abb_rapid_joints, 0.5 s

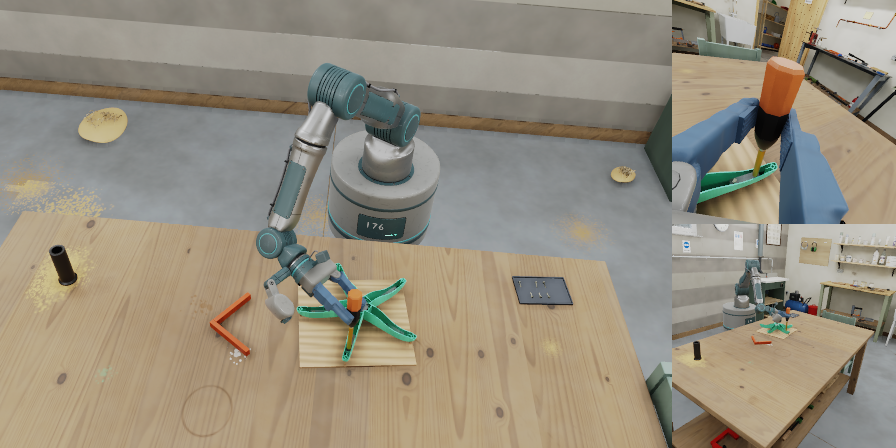R joints 30 46 103 91 73 33, 662 -90 171, 62 74 -25, 77 -64 0, 31. Torso joints 110. Base. Camera 1503 -129 1283, -71 -1 -70, -6 100 6
MoveAbsJ [29.9,45.6,102.6,90.9,72.5,32.8], vmax, fine, tool0;
g_MoveTo 31.0;
Set_torso [110.0];
Set_base [0.0,0.0,0.0];

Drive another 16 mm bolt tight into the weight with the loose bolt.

MoveAbsJ [29.9,46.0,102.6,91.0,72.7,32.6], vmax, fine, tool0;
g_MoveTo 21.8;
Set_base [0.0,0.2,0.0];
